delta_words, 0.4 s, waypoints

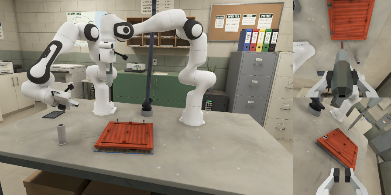R -399 299 937, 93 33 14, 32 -58 -75, 10. L -212 94 978, -1 100 -1, -4 -1 -100, 34. Camera 494, 1 25 97, 100 -3 0

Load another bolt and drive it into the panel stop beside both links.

R left 80 down 30 away 50 tipnear 25 ccw 12 tipleft 11 L right 20 down 80 away 50 ccw 1 close 34
